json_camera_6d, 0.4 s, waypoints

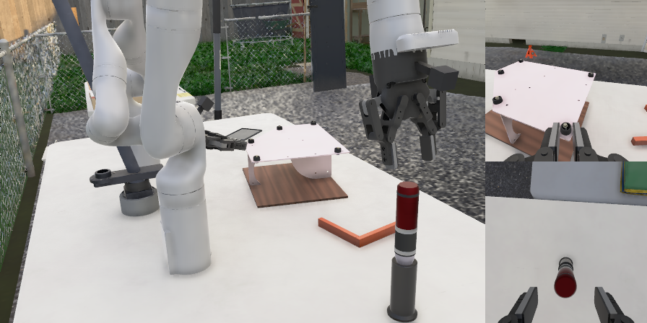R 244 -16 708, 15 98 11, -93 18 -33, 60. L -18 -42 1156, 85 11 52, 49 23 -84, 14. Camera 510, -6 -95 -32
{"right": {"position": [0.244, -0.016, 0.708], "rotation": [0.349, 0.054, -0.936, -0.925, 0.178, -0.335], "gripper": 0.060}, "left": {"position": [-0.018, -0.042, 1.156], "rotation": [0.217, -0.966, -0.141, 0.486, 0.232, -0.843], "gripper": 0.014}}

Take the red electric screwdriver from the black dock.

{"right": {"position": [0.250, 0.053, 0.732], "rotation": [0.349, 0.054, -0.936, -0.925, 0.178, -0.335], "gripper": 0.060}, "left": {"position": [-0.018, -0.042, 1.156], "rotation": [0.217, -0.966, -0.141, 0.486, 0.232, -0.843], "gripper": 0.014}}
